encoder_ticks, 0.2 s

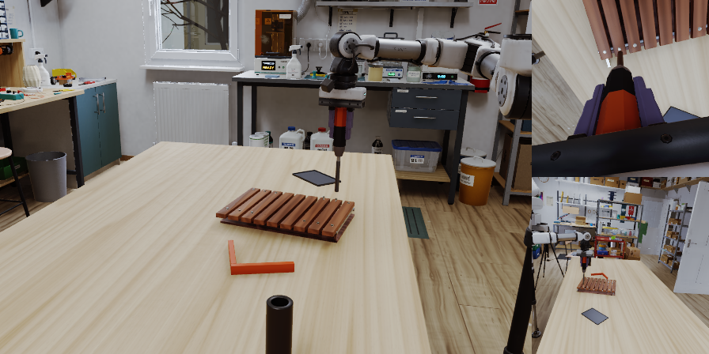R joints 93 96 -83 115 -82 94 -53, 604 -250 225, 0 0 -100, 97 -24 0, 31. Torso joints 657. Base. Camera 604 1042 494, 14 -95 -29, -99 -15 1
3101,3144,1103,3355,1120,3114,1441,31,657,0,0,2048

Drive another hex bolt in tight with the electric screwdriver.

3099,3143,1100,3358,1118,3112,1447,0,657,0,0,2048
